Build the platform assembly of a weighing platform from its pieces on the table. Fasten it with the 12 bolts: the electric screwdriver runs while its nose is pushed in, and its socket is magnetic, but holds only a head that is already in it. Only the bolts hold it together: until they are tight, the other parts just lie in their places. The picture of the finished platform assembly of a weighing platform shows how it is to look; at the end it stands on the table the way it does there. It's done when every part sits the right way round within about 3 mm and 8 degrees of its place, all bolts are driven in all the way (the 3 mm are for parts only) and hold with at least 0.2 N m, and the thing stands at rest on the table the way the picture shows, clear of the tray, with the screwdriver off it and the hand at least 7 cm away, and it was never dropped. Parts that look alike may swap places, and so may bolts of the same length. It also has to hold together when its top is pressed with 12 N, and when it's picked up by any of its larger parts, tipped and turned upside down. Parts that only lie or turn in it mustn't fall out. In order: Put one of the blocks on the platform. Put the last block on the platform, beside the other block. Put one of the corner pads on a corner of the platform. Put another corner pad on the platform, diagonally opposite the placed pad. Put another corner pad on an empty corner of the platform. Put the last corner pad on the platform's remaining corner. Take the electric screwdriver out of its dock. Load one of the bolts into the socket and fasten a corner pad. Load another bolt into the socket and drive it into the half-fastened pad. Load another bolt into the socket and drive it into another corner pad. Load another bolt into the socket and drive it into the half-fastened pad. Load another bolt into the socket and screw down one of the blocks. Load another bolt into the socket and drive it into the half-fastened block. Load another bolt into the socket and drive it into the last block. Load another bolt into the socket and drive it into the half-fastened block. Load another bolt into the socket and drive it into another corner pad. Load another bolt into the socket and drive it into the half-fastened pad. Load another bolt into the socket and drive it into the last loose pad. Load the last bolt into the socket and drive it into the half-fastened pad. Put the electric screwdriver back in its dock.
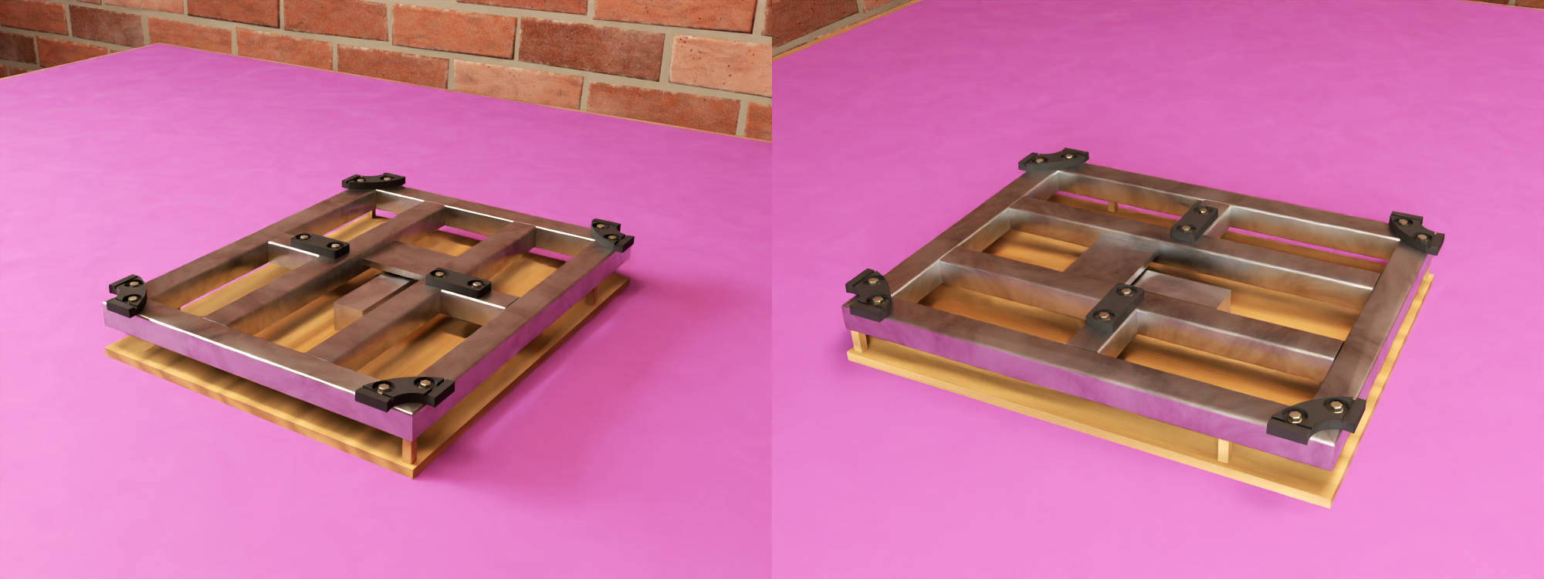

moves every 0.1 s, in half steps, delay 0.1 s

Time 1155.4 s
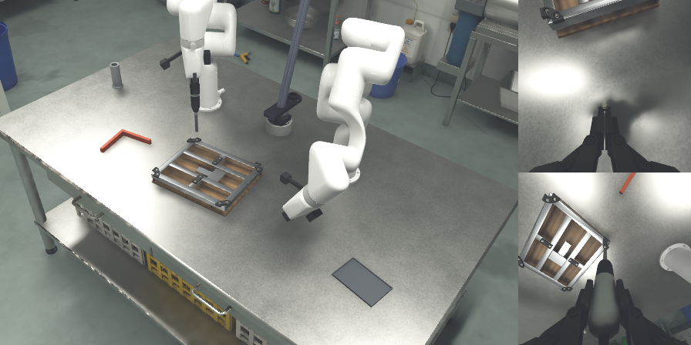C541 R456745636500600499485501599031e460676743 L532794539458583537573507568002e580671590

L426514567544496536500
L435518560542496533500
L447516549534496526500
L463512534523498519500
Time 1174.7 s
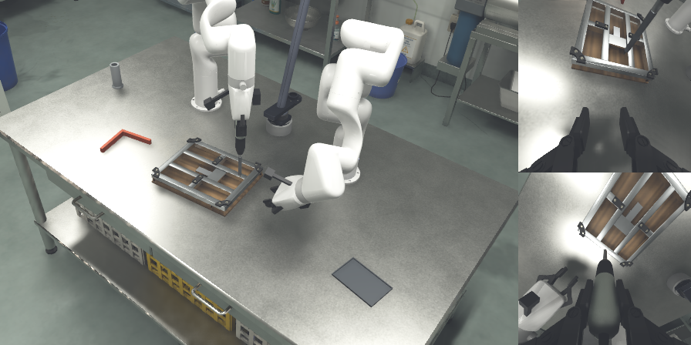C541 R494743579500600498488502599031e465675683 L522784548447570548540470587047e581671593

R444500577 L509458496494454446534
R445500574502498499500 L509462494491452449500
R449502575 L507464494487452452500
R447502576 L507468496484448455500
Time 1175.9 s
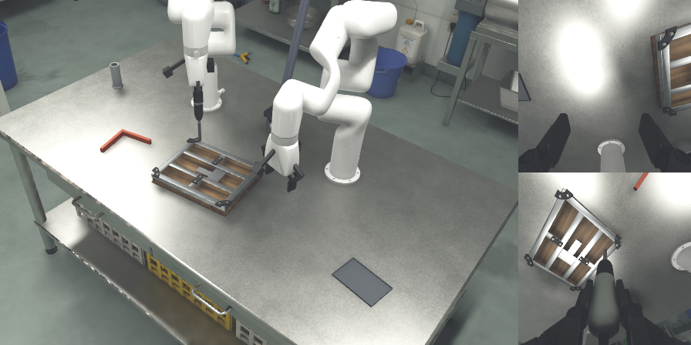C541 R458747628501600498485502599031e456673734 L526766546500600499435501576089e584673629

R477502529
R491500513
hold
R500498500
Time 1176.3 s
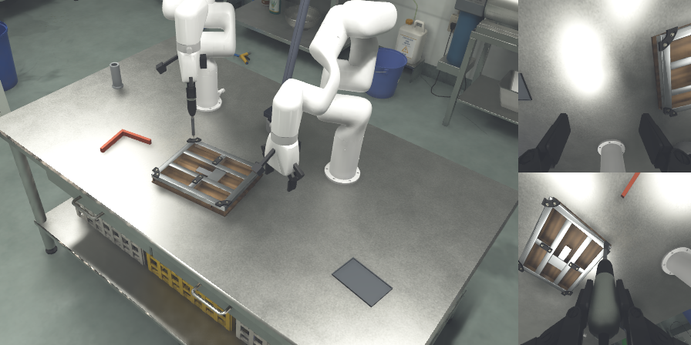C541 R452748635500600498485502599031e456676742 L526766546500600499435501576089e584673630

hold
hold
hold
hold
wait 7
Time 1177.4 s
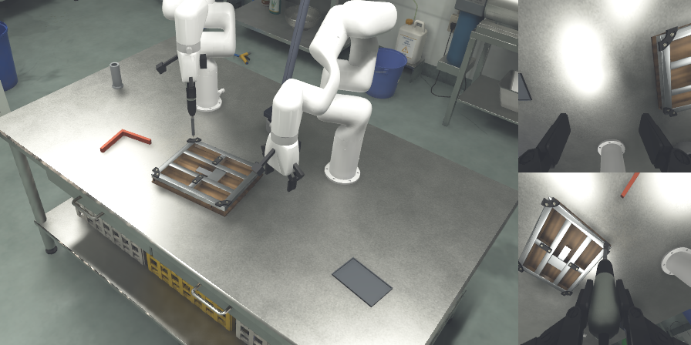C541 R452748635500600499485502599031e456676741 L526766546500600499435501576089e584673630

hold
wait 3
R496502499
R489508499
R487512499
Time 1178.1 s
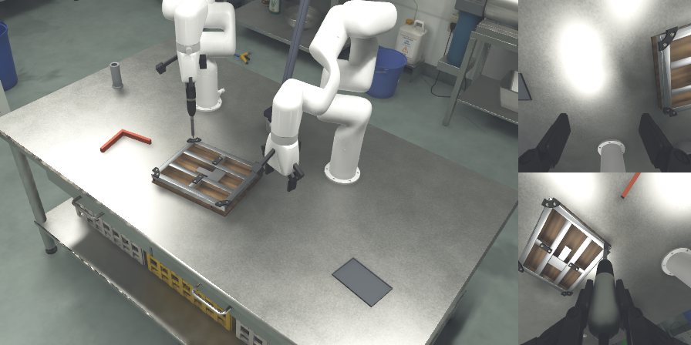C541 R452749635500600498485502599031e456676741 L526766546500600499435501576089e584673630

R491512498
R495510497
R498510499
R498506501
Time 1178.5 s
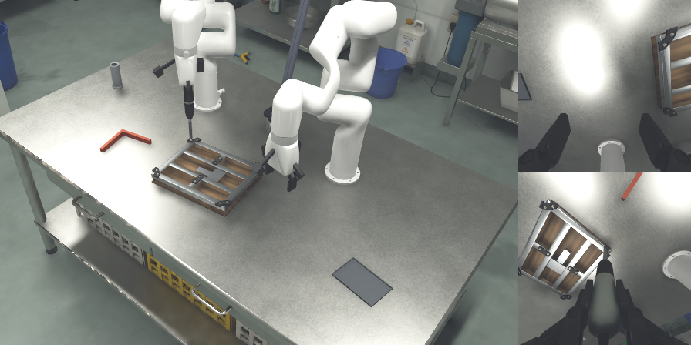C541 R450752634500600499485501599031e456675740 L526766546500600499435501576089e584673630

R500504500
R500502500
R500502500
hold
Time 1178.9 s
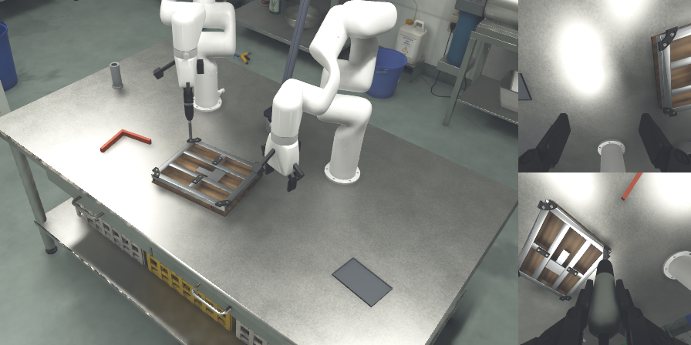C541 R450753634500600499485501599031e456675740 L526766546500600499435501576089e584673630

hold
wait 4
R500500500
R500502500
R500506500
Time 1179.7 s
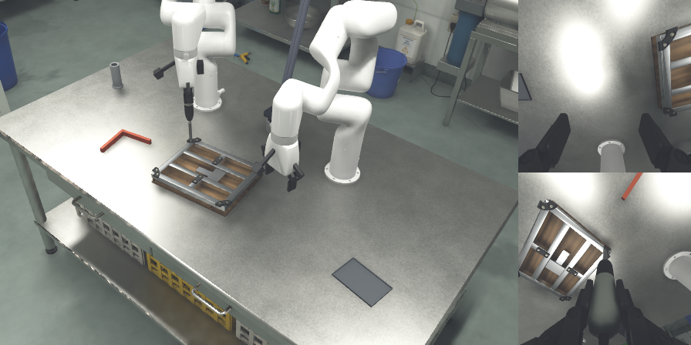C541 R450754634500600499485501599031e456675740 L526766546500600499435501576089e584673630

R500508500
R500510500
R501514502
R501516502
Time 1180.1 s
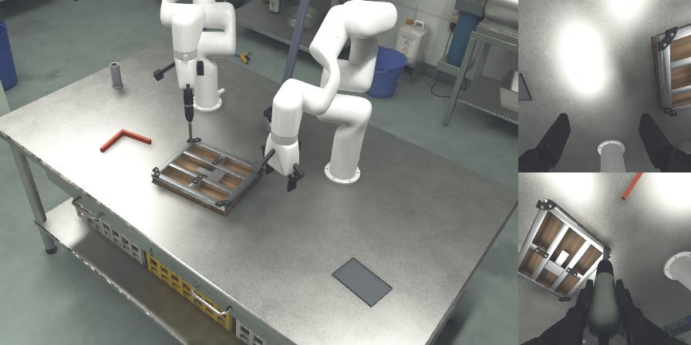C541 R450755634500600499485501599031e456675740 L526766546500600499435501576089e584673630

R501518502
R501520502
hold
hold
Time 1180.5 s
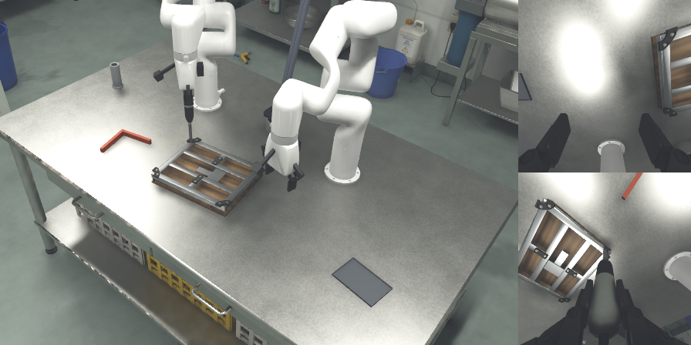C541 R450755634500600500485501599031e456675739 L526766546500600499435501576089e584673630

hold
R501522504
R501520504
hold
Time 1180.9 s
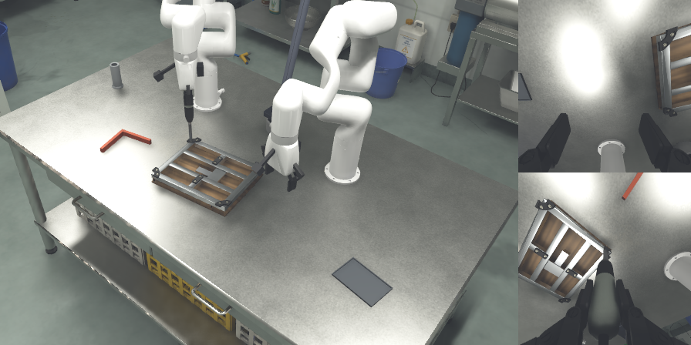C541 R450755634500600500485500599031e456675739 L526766546500600499435501576089e584673630

R501520504
R501518504
hold
hold
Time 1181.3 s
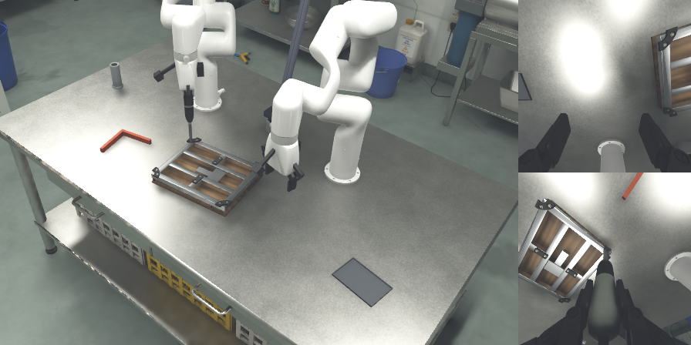C541 R450755634500600499485501599030e456675739 L526766546500600499435501576089e584673630

R499516504
hold
hold
hold
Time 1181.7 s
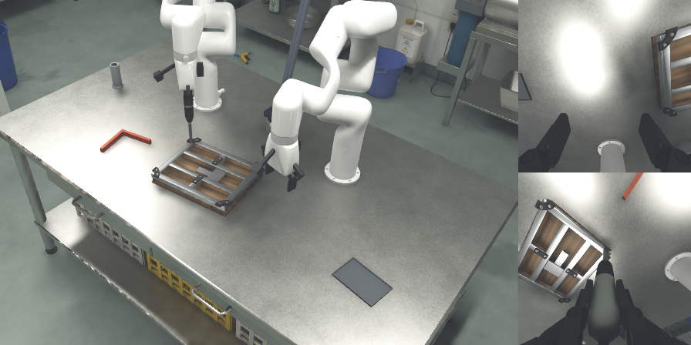C541 R450756634501600499485501599030e456675740 L526766546500600499435501576089e584673630

R502516501
hold
hold
hold
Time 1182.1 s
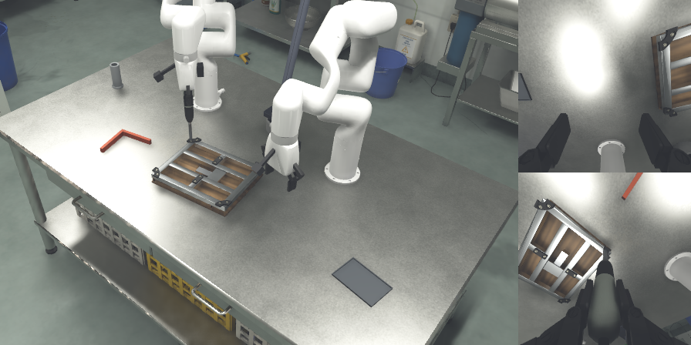C541 R450756634500600499485501599030e456675739 L526766546500600499435501576089e584673630

hold
hold
hold
hold
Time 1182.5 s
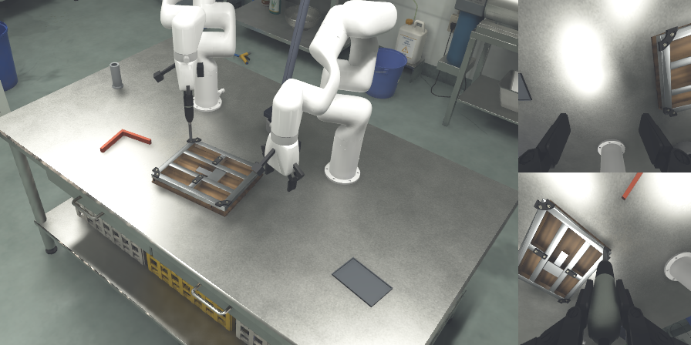C541 R450756634500600499485501599031e456675739 L526766546500600499435501576089e584673630

hold
R501514502
hold
hold
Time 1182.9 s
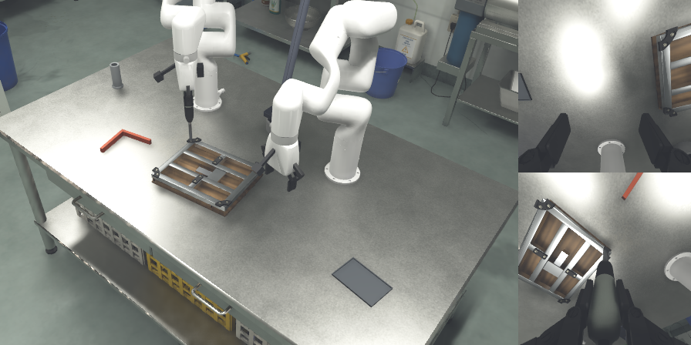C541 R450756634500600499485501599030e456675739 L526766546500600499435501576089e584673630

hold
hold
hold
hold
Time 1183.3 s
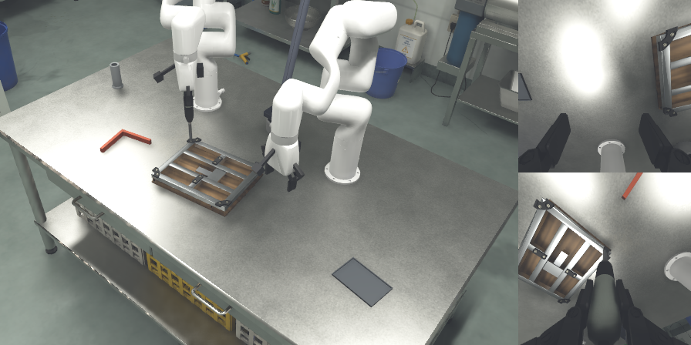C541 R450756634500600500485501599031e456675739 L526766546500600499435501576089e584673630

hold
hold
hold
hold
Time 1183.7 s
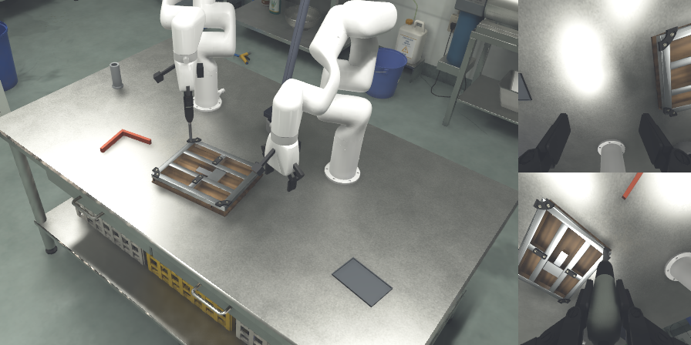C541 R450756634501600499485501599031e456675739 L526766546500600499435501576089e584673630

R501512502
hold
hold
hold
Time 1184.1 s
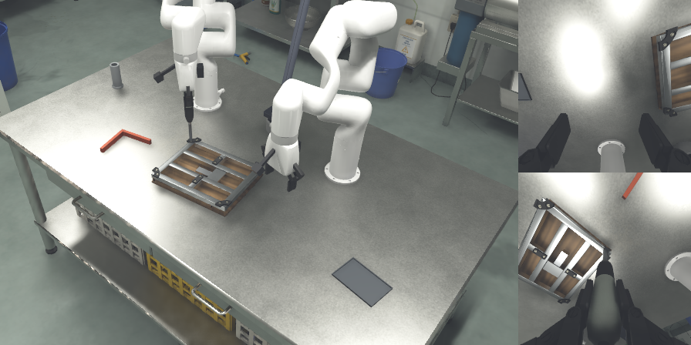C541 R450756634500600499485501599030e456675739 L526766546500600499435501576089e584673630

hold
hold
hold
hold
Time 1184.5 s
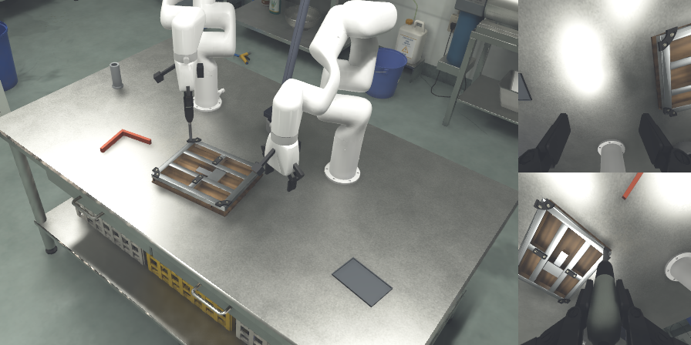C541 R450756634500600499485501599031e456675739 L526766546500600499435501576089e584673630

hold
hold
hold
hold
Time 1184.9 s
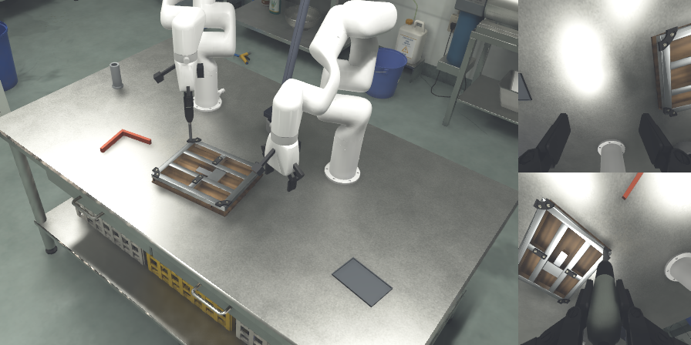C541 R450757634500600499485501599031e456675739 L526766546500600499435501576089e584673630

R501506502
R501500502e491504506
R501496502
R501494502
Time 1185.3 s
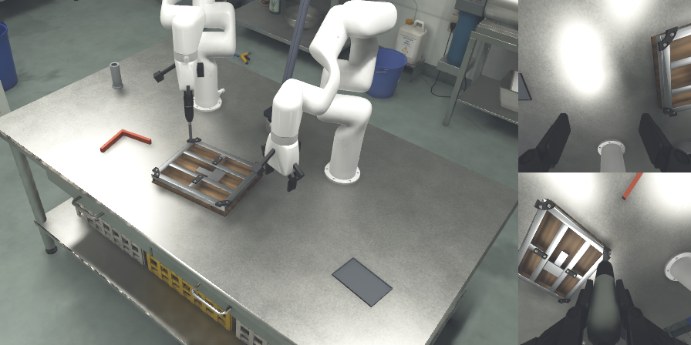C541 R450756634500600499485501599031e456675739 L526766546500600499435501576089e584673630

R501494502
hold
R500496500
R500502500
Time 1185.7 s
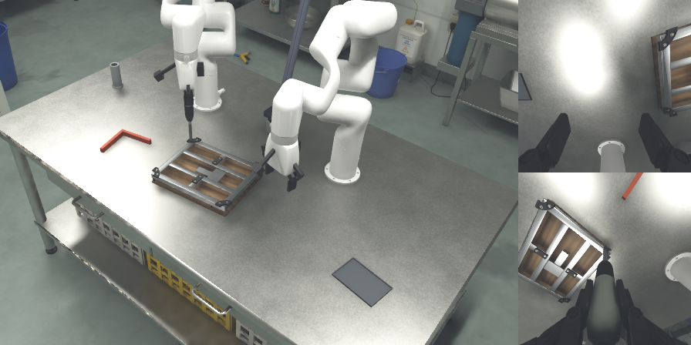C541 R450756634500600498485502599031e455675740 L526766546500600499435501576089e584673630

R500508500
R500514500
R500516500
hold
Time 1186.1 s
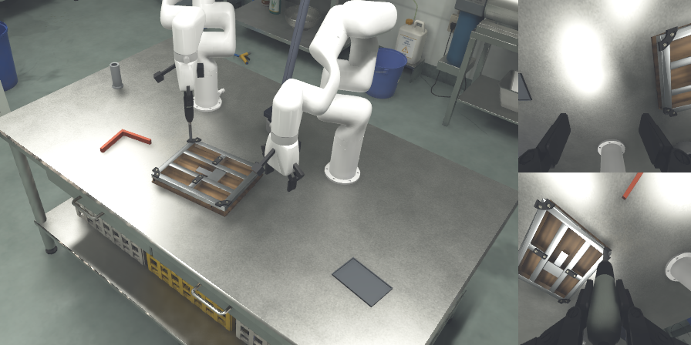C541 R450757634500600499485501599031e455675740 L526766546500600499435501576089e584673630

R501510502
hold
hold
hold
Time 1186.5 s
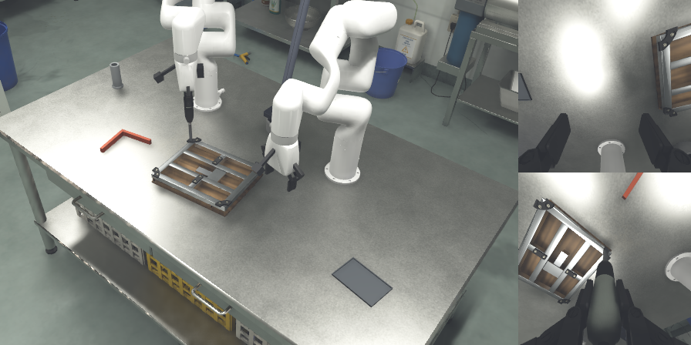C541 R450757634500600499485501599031e455675739 L526766546500600499435501576089e584673630

hold
hold
hold
hold
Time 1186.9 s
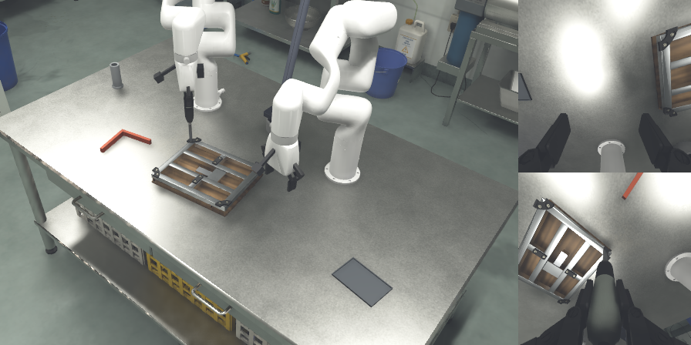C541 R450757634500600499485501599031e455675739 L526766546500600499435501576089e584673630

hold
hold
hold
R501502502
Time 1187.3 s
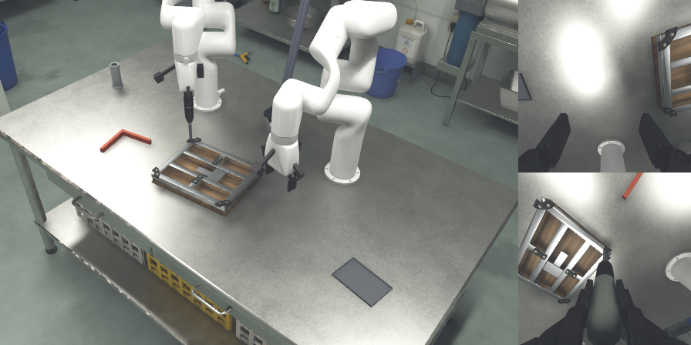C541 R450757634500600499485501599031e455675739 L526766546500600499435501576089e584673630

R501496502
R501492502
R501490502
hold
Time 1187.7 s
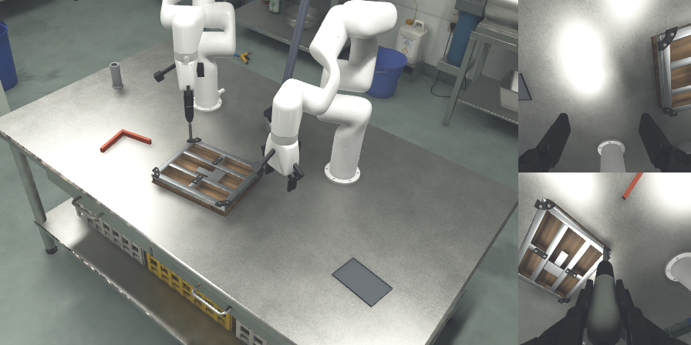C541 R450756634500600498485502599031e455675740 L526766546500600499435501576089e584673630

hold
R500502500
R500508500
R500512500
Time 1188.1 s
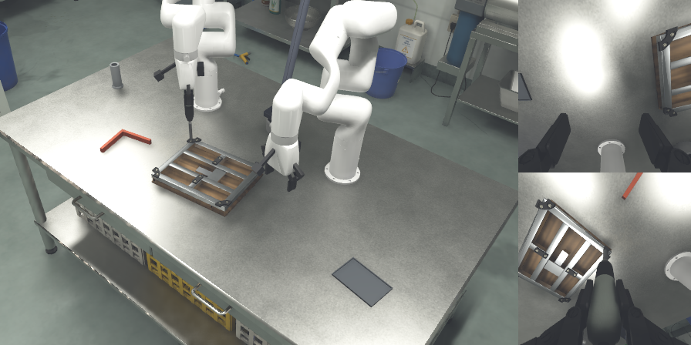C541 R450756634500600498485502599031e455675740 L526766546500600499435501576089e584673630

R500514500
R500512500
hold
hold
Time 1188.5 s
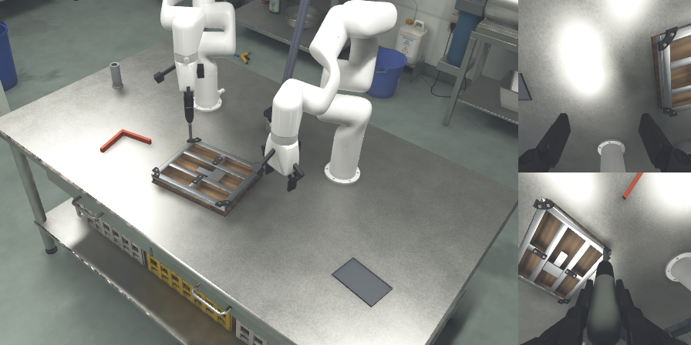C541 R450757634500600499485501599031e456675739 L526766546500600499435501576089e584673630

hold
hold
hold
hold
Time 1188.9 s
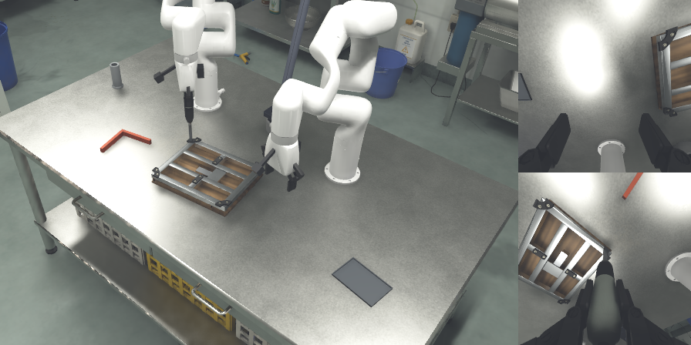C541 R450757634500600499485501599031e456675739 L526766546500600499435501576089e584673630

hold
hold
hold
hold
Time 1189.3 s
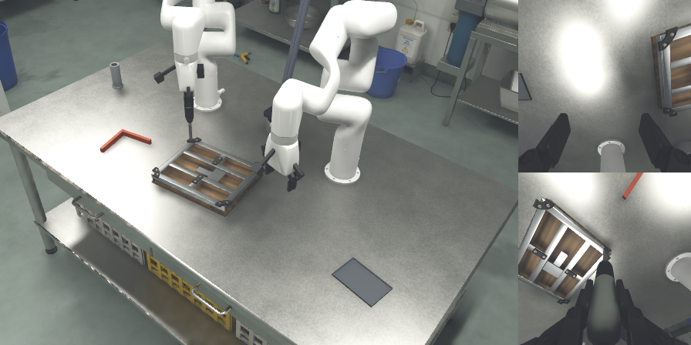C541 R450757634500600499485501599031e456675739 L526766546500600499435501576089e584673630

hold
R501504502
R501502502
R501494502
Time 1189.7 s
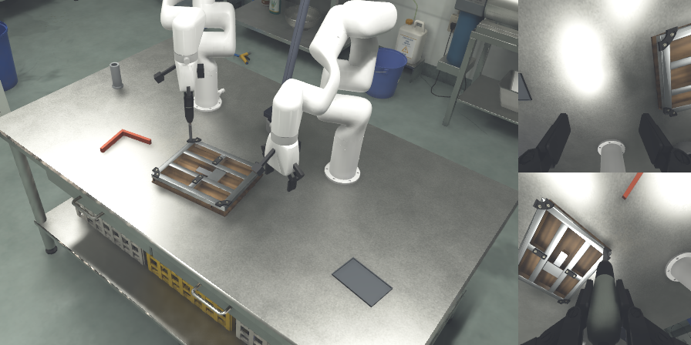C541 R450757634500600499485501599031e456675739 L526766546500600499435501576089e584673630

R501482502
R500470500
R498460499
R498470501
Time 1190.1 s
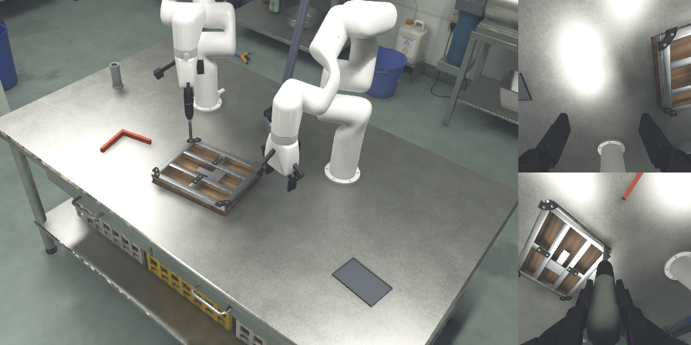C541 R450752634500600498485502599031e456675741 L526766546500600499435501576089e584673630

R500480500
hold
R500496500
hold
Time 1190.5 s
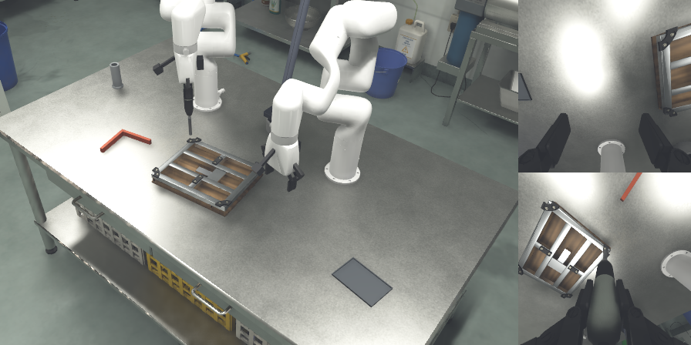C541 R450749635500600499485501599031e456675741 L526766546500600499435501576089e584673630

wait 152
R500500500
R499504498
R499512498
R502518499
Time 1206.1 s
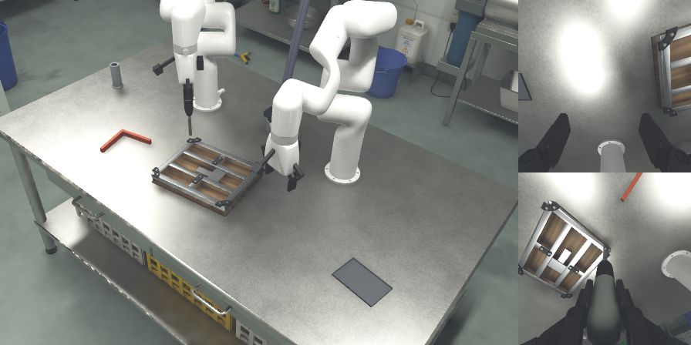C541 R450750634500600498485502599031e456675741 L526766546500600499435501576089e584673630

R502520499
R500518500
R499512498
R500508500
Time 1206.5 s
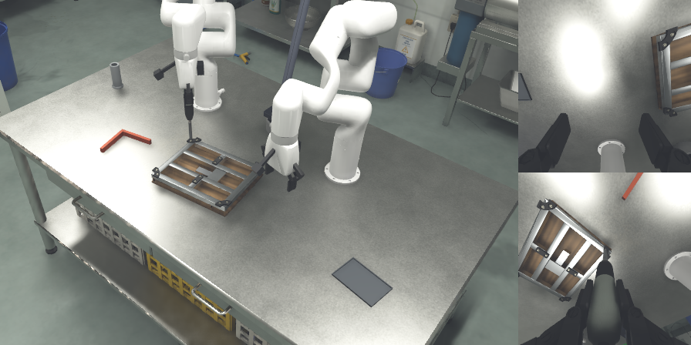C541 R450754634500600499485501599031e456675740 L526766546500600499435501576089e584673630

R500504500
R499502498
hold
R501502502
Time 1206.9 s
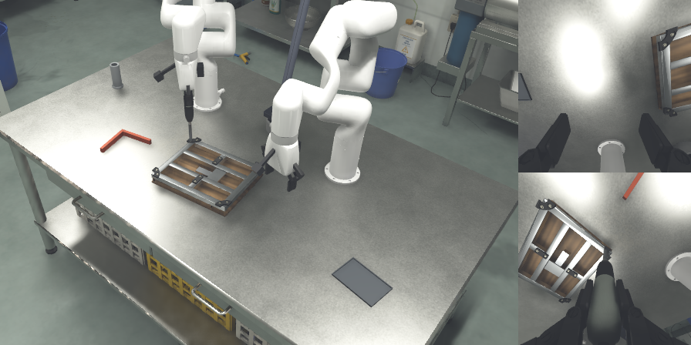C541 R450756634500600498485502599031e456675740 L526766546500600499435501576089e584673630

hold
R498500501
R500500500
hold
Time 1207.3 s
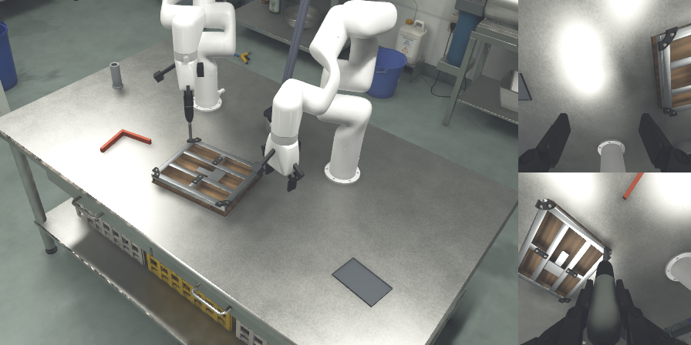C541 R450756634501600498485502599031e456675740 L526766546500600499435501576089e584673630

R502500501
R501500502
hold
R498500501
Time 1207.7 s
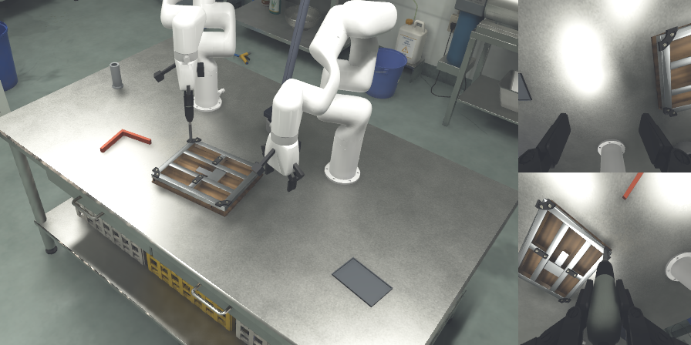C541 R450756634500600498485502599031e456675740 L526766546500600499435501576089e584673630

hold
R500502500500498500500
R500502500500486500500
R500504500500472500500
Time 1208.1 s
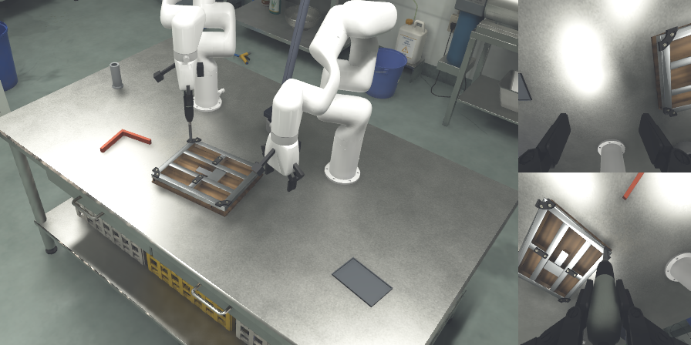C541 R450756634500600498483502599031e456675740 L526766546500600499435501576089e584673630

R500504500500502500500e494500500
R500504500500546500500
R500504500500528500500
R501504502500480500500
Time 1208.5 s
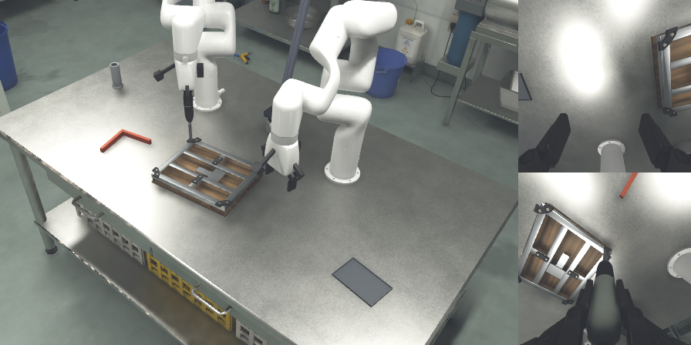C541 R450756634500600498493502600031e456675740 L526766546500600499435501576089e584673630

R501504502500476500500
R500506500500498500500
R500506500500508500500
hold
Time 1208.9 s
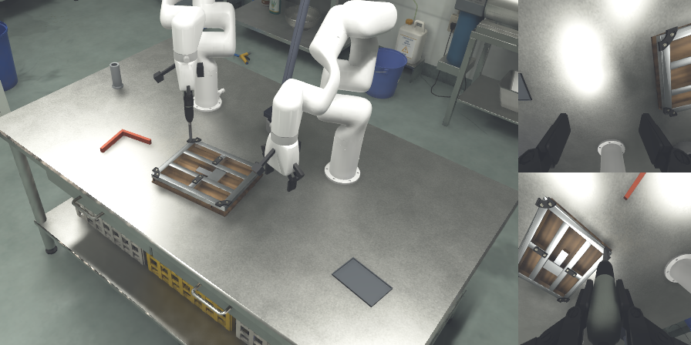C541 R450756634500600499484501599031e456675740 L526766546500600499435501576089e584673630

hold
hold
hold
hold
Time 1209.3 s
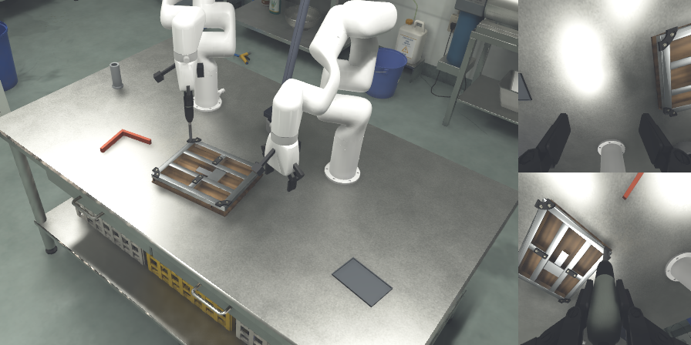C541 R450756634500600499485501599031e456675739 L526766546500600499435501576089e584673630

hold
hold
hold
hold
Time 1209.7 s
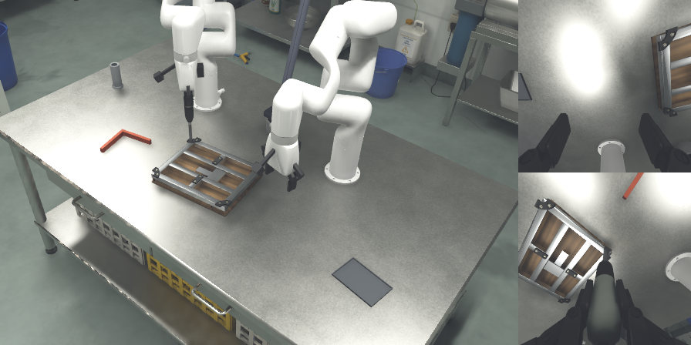C541 R450756634500600499485501599031e456675739 L526766546500600499435501576089e584673630

hold
hold
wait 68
R501500502
R501496502
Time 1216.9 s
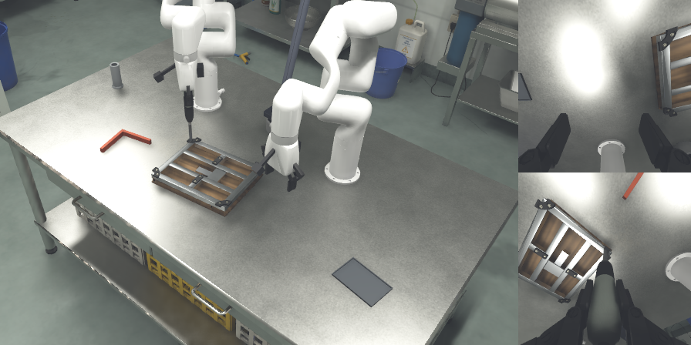C541 R450756634500600499485501599031e456675739 L526766546500600499435501576089e584673630

R501496502
R500494500
hold
R498498501
